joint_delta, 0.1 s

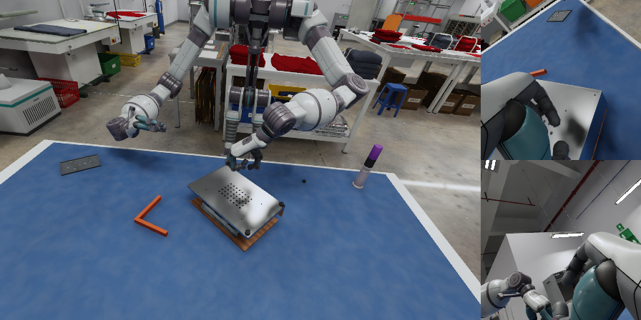R joints 12 30 4 77 141 -74 -46, 578 -320 991, -2 100 -7, 76 6 64, 15, tips 24 33 134, 26 82 136, 9 55 93. L joints 64 29 -69 84 78 -66 -36, 678 7 902, -2 13 -99, -14 98 13, 13, tips 24 -34 133, 26 -82 135, 9 -54 93. Torso joints 568. Base. Camera 1365 -19 1461, -80 1 -60, -6 99 10

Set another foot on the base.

R500500500499500499499501t500500500i500500500m500500500 L474523504561541484430501t500500500m500500500 B500500500
